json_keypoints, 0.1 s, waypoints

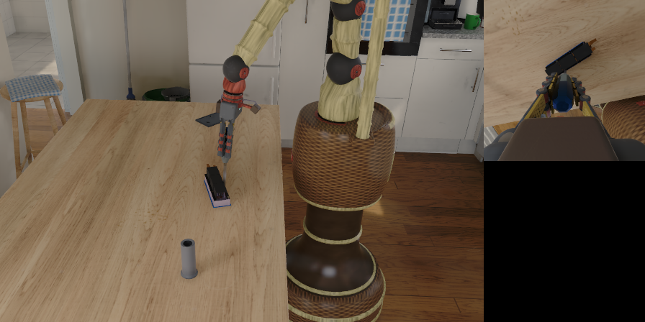R 442 316 185, 11 2 -99, -22 -97 -4, 29. Base. Camera 330 1735 944, 4 -87 -49, -100 -5 1
{"arm": {"points": [429.7, 314.0, 304.8, 447.8, 339.8, 186.5, 436.9, 292.5, 184.5]}, "base": [0.0, 0.0, 0.000]}

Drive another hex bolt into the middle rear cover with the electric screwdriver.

{"arm": {"points": [429.4, 312.6, 305.4, 446.0, 332.6, 186.9, 438.2, 298.9, 185.2]}, "base": [0.1, -0.7, 0.000]}
